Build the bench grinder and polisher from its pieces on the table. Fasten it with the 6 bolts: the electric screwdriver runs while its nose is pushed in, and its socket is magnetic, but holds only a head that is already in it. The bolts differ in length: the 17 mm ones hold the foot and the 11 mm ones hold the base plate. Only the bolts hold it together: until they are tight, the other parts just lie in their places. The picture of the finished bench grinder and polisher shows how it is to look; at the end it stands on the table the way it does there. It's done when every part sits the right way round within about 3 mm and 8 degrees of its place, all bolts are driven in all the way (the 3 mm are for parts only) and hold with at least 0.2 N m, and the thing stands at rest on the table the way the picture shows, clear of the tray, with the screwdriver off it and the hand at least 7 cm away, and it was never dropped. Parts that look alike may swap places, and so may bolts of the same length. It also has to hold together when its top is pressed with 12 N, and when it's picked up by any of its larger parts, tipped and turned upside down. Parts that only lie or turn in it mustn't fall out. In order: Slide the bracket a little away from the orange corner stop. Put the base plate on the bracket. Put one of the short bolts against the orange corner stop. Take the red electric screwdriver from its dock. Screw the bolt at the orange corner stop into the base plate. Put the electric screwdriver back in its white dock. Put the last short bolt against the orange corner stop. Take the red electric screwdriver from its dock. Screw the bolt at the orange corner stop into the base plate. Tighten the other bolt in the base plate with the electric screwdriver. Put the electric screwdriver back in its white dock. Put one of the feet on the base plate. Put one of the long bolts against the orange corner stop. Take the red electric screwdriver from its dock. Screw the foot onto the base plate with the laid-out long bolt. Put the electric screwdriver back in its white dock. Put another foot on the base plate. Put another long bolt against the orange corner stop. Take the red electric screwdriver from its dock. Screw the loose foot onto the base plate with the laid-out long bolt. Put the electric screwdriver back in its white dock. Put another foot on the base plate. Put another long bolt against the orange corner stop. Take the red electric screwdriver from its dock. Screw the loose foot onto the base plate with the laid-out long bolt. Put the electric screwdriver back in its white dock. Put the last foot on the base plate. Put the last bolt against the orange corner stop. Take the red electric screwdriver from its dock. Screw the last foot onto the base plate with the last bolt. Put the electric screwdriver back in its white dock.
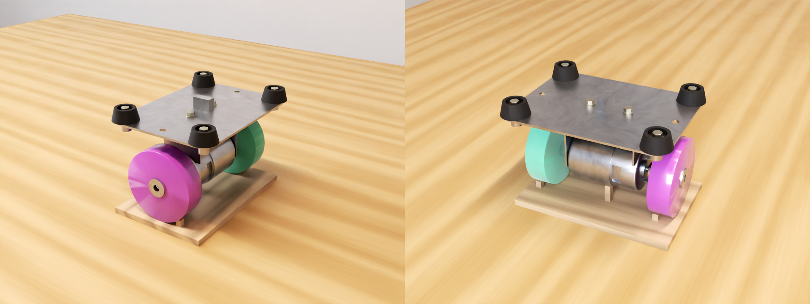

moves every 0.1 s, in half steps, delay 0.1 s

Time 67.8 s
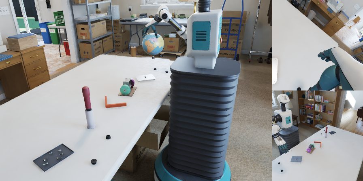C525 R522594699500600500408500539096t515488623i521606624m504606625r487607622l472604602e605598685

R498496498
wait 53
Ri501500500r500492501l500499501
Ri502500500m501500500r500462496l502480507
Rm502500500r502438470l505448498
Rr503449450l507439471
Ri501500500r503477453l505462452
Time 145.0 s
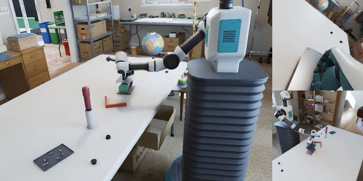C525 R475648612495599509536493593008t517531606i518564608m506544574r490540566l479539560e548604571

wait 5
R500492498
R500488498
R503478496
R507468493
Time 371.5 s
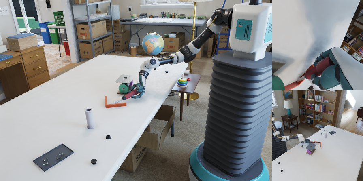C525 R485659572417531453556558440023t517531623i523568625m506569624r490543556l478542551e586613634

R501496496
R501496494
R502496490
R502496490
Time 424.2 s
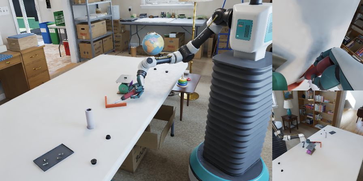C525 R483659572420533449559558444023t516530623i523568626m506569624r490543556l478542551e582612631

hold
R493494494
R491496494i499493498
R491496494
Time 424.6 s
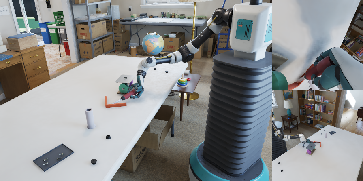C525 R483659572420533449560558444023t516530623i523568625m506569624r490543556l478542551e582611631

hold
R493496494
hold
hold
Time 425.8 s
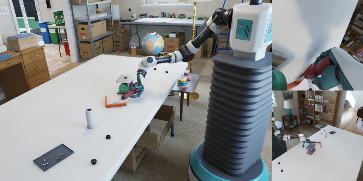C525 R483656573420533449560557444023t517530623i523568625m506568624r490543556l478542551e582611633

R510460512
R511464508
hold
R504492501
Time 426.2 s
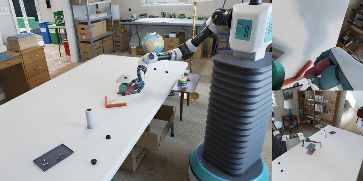C525 R484651574420533449560557444023t517530623i523568625m506568624r490543556l478542551e583609638

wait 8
Rt499516495
hold
hold
hold
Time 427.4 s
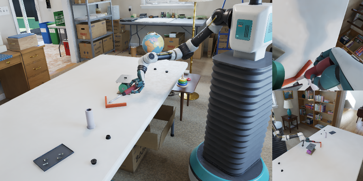C525 R484651575420533449560557444023t517530623i523568625m506568624r490543556l478542551e583609638

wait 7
Rt498517495
hold
hold
hold
hold
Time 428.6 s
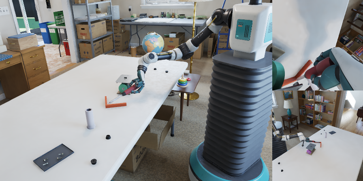C525 R484651575420533449560557444023t516530624i523568625m506569624r490543556l478542551e583609638

hold
Ri499494499
hold
hold
Rt499517494i499493498
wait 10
R502490498
R502484500
R502474500
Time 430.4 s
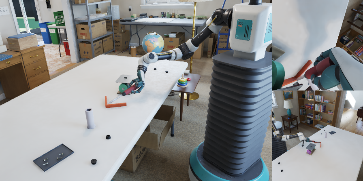C525 R484651574420533449560557444023t516530624i523568625m506569624r490543556l478542551e583609638

R500468502500502500500t500517494
R494458507499508496500
R489450514500514492500
R482444519501522486500i499493499
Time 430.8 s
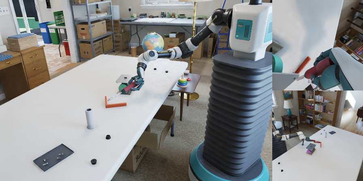C525 R483644576419535452559556441023t517530623i523568625m506569624r490543556l478542551e581606641

R476442526500530482500t499517494
R473440531498536479500
R474440536497540477500
R474438538497544477500
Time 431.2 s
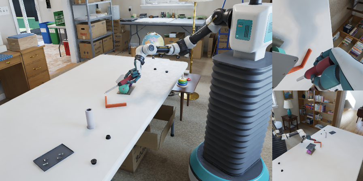C525 R477634583416546471551548429023t517530623i523568626m506569624r490543556l478542551e577601643

R480442539495546476500
R484444538492548478500
R487446534492548480500
R489448533489548482500
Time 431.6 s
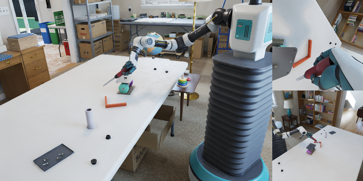C525 R473623592420560496532537413023t517530623i523568626m506569624r490543556l478542551e573596644

R493448533489548483500
R496452532487546483500
R498454528487548483500m499489496
R501456527485548485500
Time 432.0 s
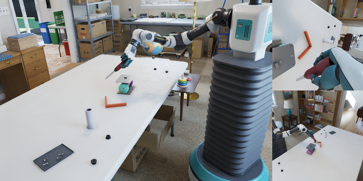C525 R471614600431571516504526403023t517530623i523568626m506568624r490543556l478542551e571593644

R503458525484548487500
R503460523484548489500
R504462521482548488500
R506464522482548490500
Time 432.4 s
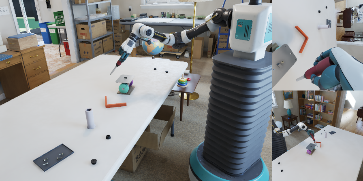C525 R471607605447580529472516405023t517531623i523568626m506568624r490543556l478542551e569590645

R506466520482548490500
R507470518481546492500
R507472516479546492500
R509474516479546494500t498516494
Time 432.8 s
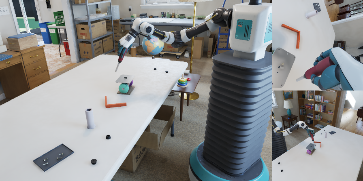C525 R473602610464587532442506419023t517531623i523568626m505568624r490543556l478542551e568588646

R507474514479546494500
R507476514479546494500
R506476511476548495500
R506480509476546497500t500517494
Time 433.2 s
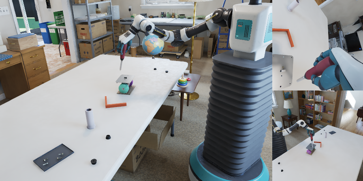C525 R474598613479594527418498443023t515530623i523568626m505568624r490543556l478542551e568586646

R508482510476546497500
R508484510478546498500
R507486507478546498500
R507488507476544499500
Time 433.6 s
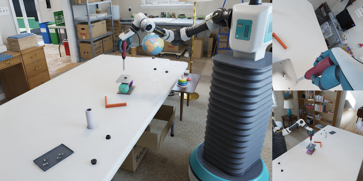C525 R475596615488598516404493474023t515530623i523568626m505569624r490543556l478542551e568586647

R507492507476544499500
R505496507480538500500t501517494
R505502505484532501500
R505510503490522500500
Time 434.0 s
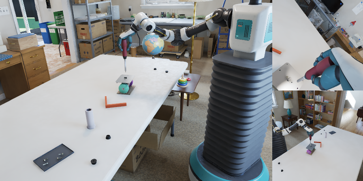C525 R476596616491600502401491505023t515530623i523568626m505569624r490543556l478542551e569586648

R506516501494514501500
R504520501
R502516500
R502510498
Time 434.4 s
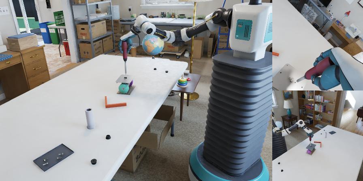C525 R476600616491600499401491514023t515530623i523568626m505569624r490543556l478542551e570588648

R505506497i499493498
R504500499
hold
hold
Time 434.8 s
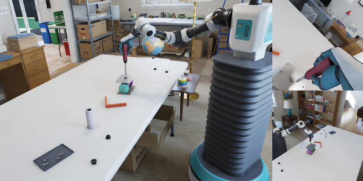C525 R476602616491600499401491514023t515530623i523568626m505568624r490543556l478542551e571588648

Rt502517494
hold
hold
hold
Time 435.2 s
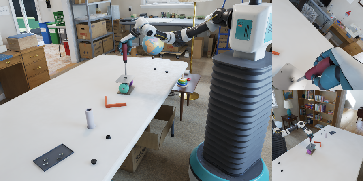C525 R476602616491600499401491514023t516530623i523568626m505568624r490543556l478542551e571588648

hold
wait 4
Rt500517495
hold
hold
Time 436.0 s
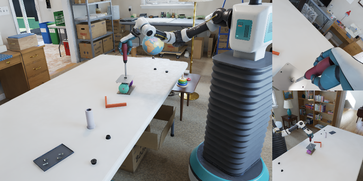C525 R476602616491600499401491514023t516530623i523568625m505568624r490543556l478542551e571588648

Rm501490497
Rt500518494
hold
hold
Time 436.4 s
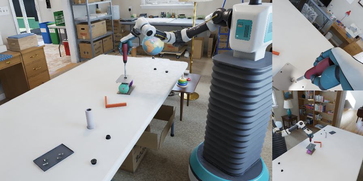C525 R476602616491600499401491514023t516530624i523568625m507568624r490543556l478542551e571588648

hold
hold
hold
Rt501518494
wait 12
Rt502518494
hold
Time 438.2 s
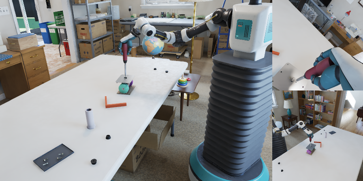C525 R476602616491600499401491514023t516530624i523568625m507568624r490543556l478542551e571588648

hold
Rt501518494
hold
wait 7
R504494501
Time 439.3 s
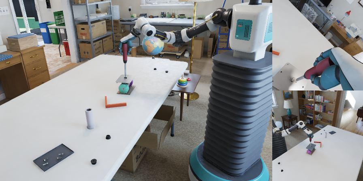C525 R476602616491600499401491514023t517530624i523568625m507568624r490543556l478542551e571588648

R506496501
R508496502
hold
R506494501
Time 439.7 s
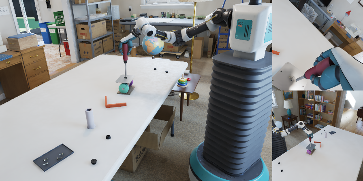C525 R477603616491600499401492514023t517530624i523568625m507568624r490543556l478542551e571588650

R506494501
R505494503
R506496501
R504498501
